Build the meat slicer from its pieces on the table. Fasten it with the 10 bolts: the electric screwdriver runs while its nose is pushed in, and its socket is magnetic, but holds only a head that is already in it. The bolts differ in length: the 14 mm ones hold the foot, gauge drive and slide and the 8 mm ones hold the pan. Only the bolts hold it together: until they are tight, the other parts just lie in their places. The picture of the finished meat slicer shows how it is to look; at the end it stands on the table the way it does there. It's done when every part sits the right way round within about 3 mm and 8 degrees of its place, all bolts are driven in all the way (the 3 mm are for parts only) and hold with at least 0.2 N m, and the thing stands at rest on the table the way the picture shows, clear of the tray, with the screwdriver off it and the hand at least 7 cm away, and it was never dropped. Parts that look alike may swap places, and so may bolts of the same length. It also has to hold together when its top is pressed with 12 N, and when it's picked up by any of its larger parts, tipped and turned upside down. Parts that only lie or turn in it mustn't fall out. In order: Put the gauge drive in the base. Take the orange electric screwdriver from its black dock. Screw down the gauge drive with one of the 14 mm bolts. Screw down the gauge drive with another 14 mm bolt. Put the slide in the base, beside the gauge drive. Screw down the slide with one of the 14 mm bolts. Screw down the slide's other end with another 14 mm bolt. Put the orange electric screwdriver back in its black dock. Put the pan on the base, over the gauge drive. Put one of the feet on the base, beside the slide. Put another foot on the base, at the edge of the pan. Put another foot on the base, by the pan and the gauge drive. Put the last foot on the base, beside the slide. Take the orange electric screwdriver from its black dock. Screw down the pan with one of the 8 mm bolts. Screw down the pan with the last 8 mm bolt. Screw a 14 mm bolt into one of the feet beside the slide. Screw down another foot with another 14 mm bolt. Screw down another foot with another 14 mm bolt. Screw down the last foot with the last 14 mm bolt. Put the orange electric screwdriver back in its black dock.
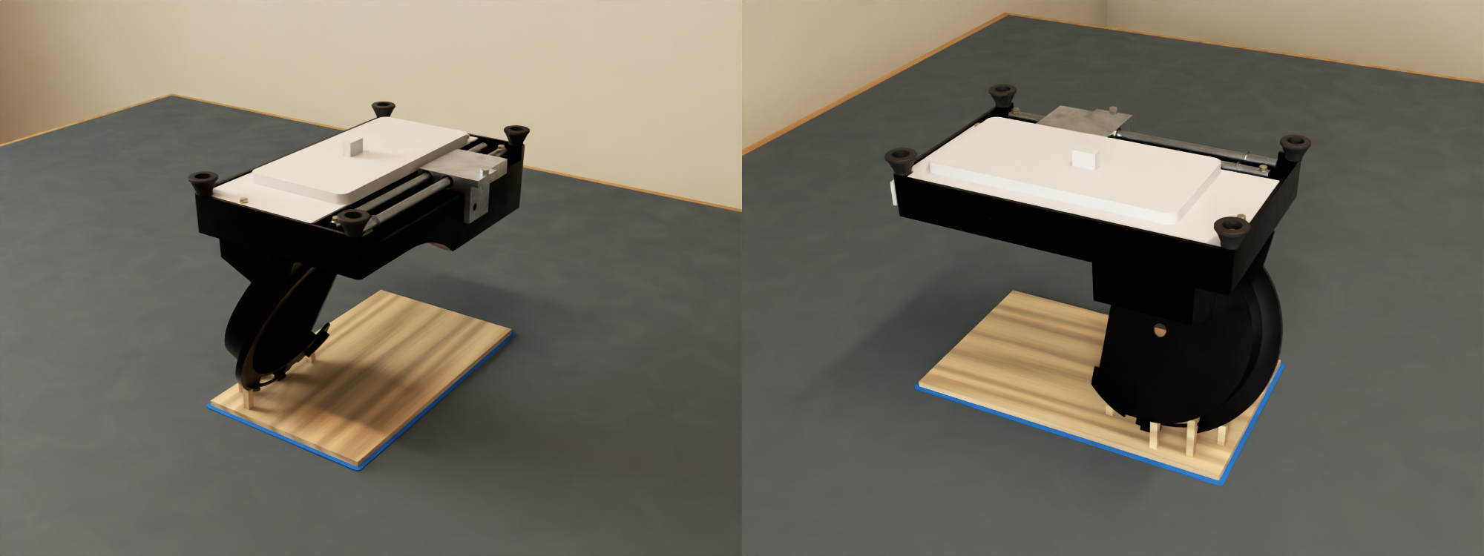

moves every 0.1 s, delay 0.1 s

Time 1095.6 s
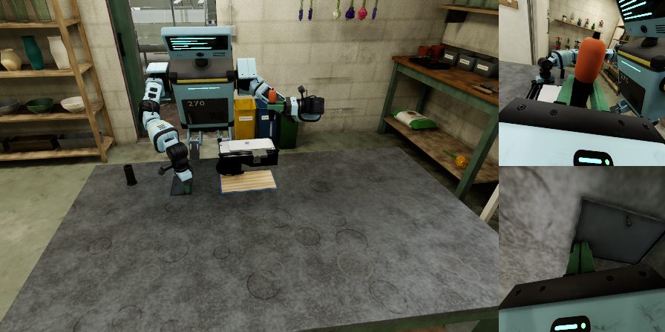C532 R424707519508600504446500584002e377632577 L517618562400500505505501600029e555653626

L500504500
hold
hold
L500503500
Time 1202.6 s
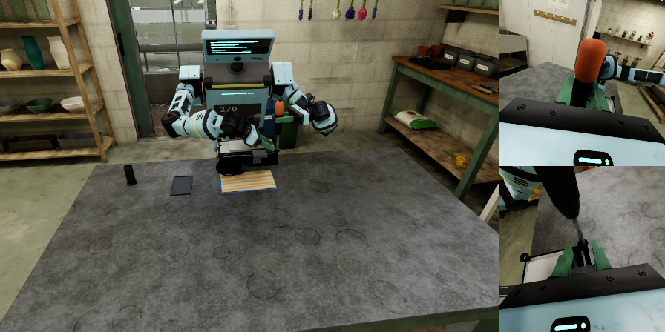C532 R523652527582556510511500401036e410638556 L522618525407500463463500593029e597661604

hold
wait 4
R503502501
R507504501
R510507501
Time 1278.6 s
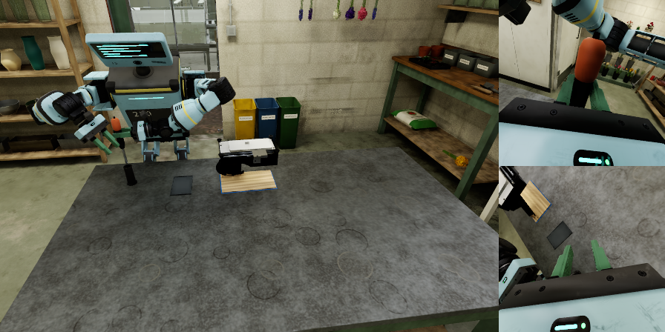C532 R364637494557582493461519410035e276618543 L348641536404500470470500596029e466603567

R464500483503514508500
R466501483503513508500
R471500486502511507500
R479501490501508505500
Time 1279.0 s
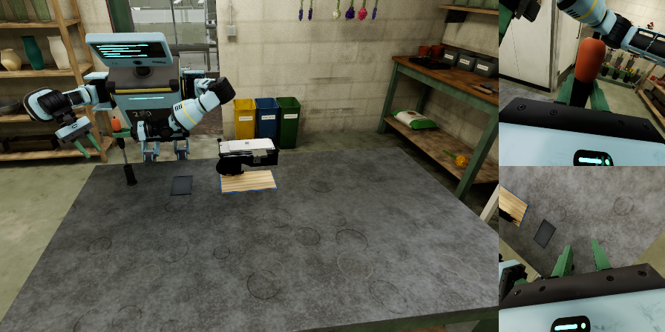C532 R349638486544589487441518421035e272614545 L348641536404500471471500596029e466603567

R487500494501505503500
R493500497501503502500
hold
hold
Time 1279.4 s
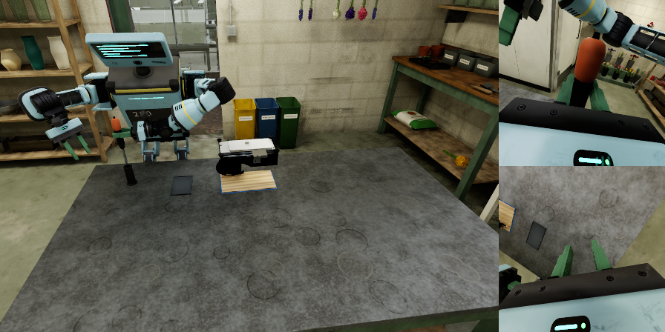C532 R342638483538591485433516427035e271612546 L348641536404500471471500596029e466603567

hold
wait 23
L500501500
L500502500
L501505500
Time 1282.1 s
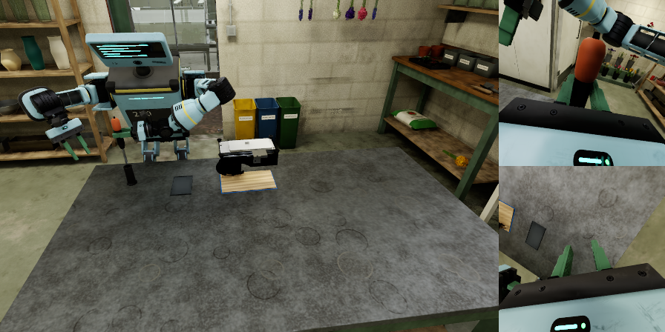C532 R342638483538591485433516427035e272612546 L348641536404500471471500596029e466603567

L501508500
L500511500500501501500
L499514500e497510496
L500516500500500500500
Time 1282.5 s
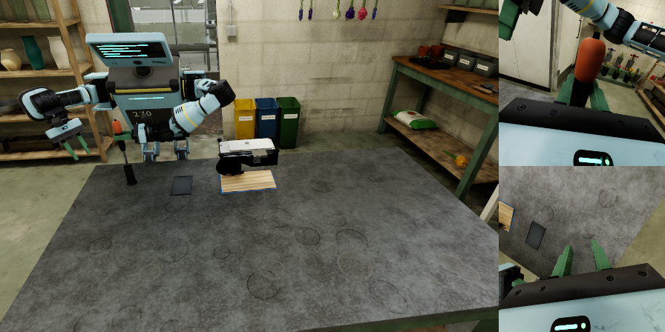C532 R342638483538591485433516427035e272612546 L348644536404499471471500596029e466607566

L500518500
L500520500
L500523500e495516495
Re498497501 L500523500
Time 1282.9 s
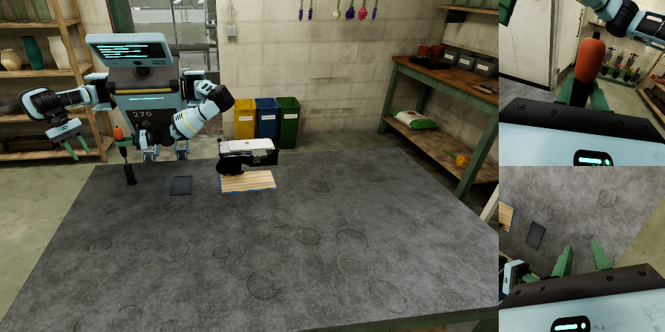C532 R342638483538591485433516427035e272612546 L348653536404499471471500596029e465612564

L500521501e503525500
L500516502
L502514501
L500507501
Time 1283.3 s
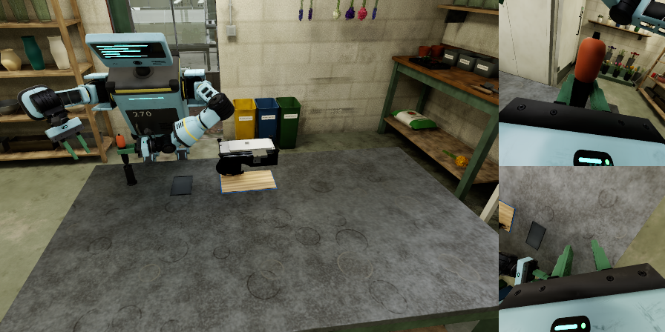C532 R342637483538591485433515427035e271610546 L348662536404499471471500596029e465621564

hold
hold
hold
L500500500
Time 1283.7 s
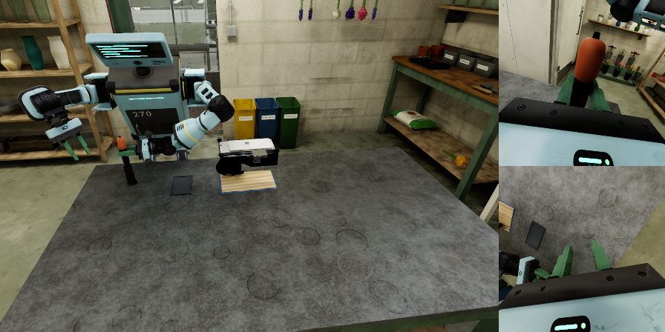C532 R342638483538591485433516427035e271611546 L348664537404499471471500596029e465622563

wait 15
L501500499
L501502499
L500503499
L500504499
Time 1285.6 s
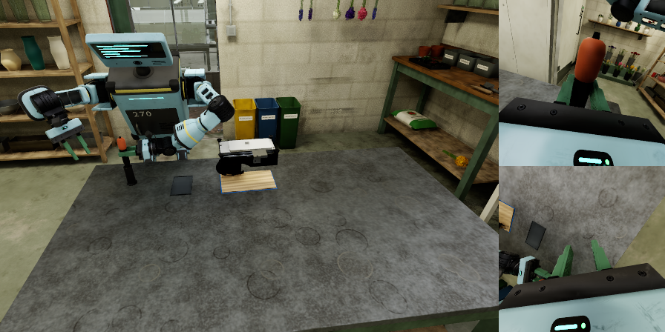C532 R342638483538591485433516427035e271611546 L349664536404499471471500596029e465623564

L500504500
L500504500
L500503500
L500503500
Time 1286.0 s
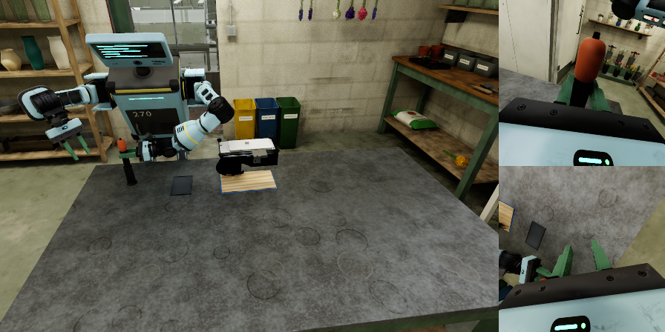C532 R342638483538591485433516427035e271611546 L348666536404499471471500596029e464624563

L500504500
L500504500
hold
L500500500
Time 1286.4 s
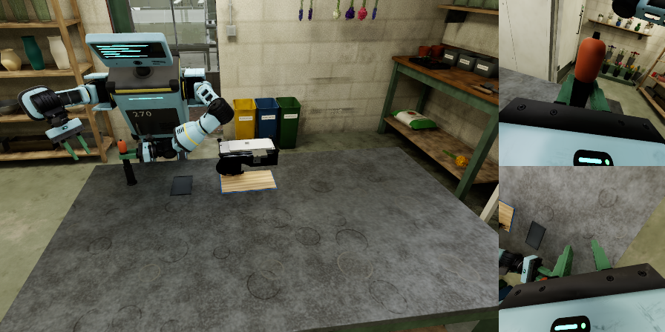C532 R342638483538591485433516427035e271611546 L348668536404499471471500596029e464625563

hold
hold
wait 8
L500500500500500500515
L500500500500500500514
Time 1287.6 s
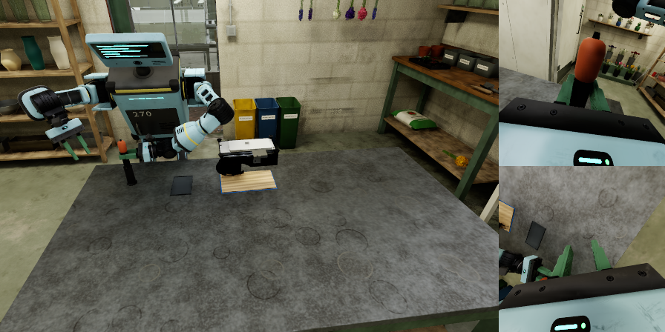C532 R342638483538591485433516427035e271611546 L348668536404499471471500596029e464625563

hold
hold
L501500500500500500519
L504500501
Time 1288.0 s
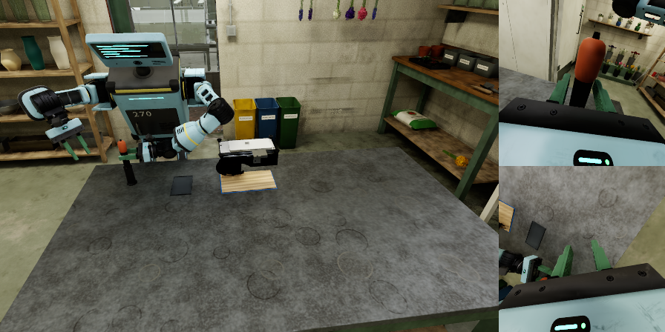C532 R342638483538591485433516427035e271611546 L348668536404499471471500596043e464625563

L509500502
L517500505e517504510
L522501508e525508515
L524501508
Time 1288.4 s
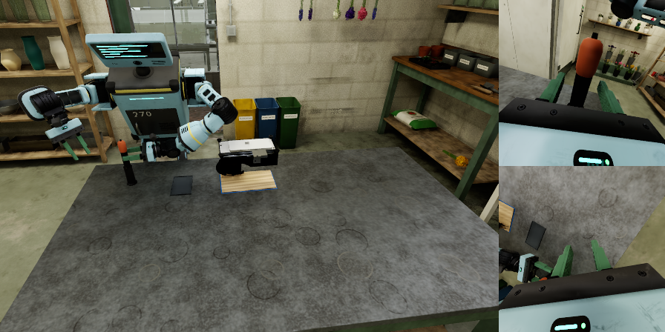C532 R342638483538591485433516427035e271611546 L355668538404499471471500596062e471627567

L522500508
L516500506
L511501503e511502509
L505500501
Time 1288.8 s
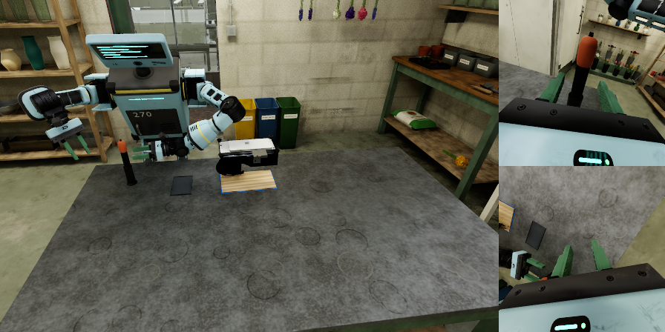C532 R342638483538591485433516427035e271611546 L362668541404499471471500596062e477627571

hold
L500500500
hold
hold
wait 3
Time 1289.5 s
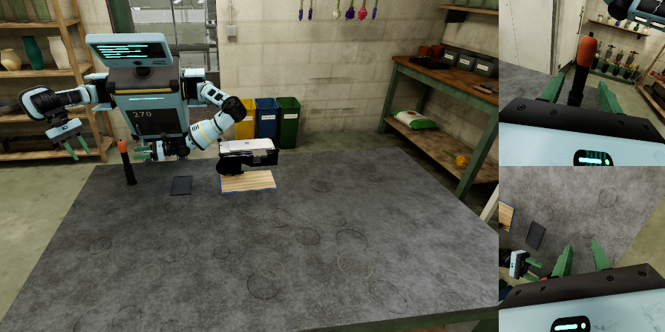C532 R342638483538591485433516427035e271611546 L363668541404499471471500596062e479627573

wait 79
L500498500
L500493500
L500483500
L500473499
L500466499
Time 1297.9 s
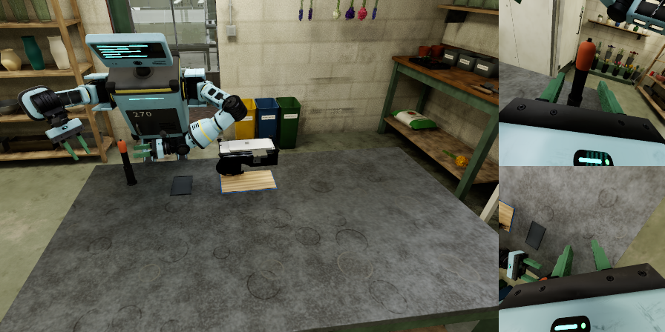C532 R342638483538591485433516427035e271611546 L363664541404499471471500596062e480625574

L499460499e506475506
L499460500
L500463500
L501472500e504482506
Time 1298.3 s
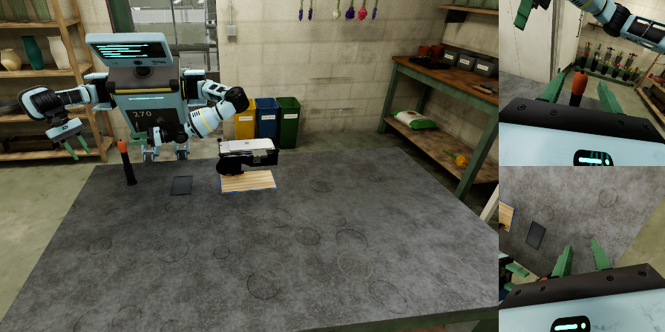C532 R342638483538591485433516427035e271611546 L363646540404499471471500596062e483614577

L501480500
L500489500
L500496500
hold
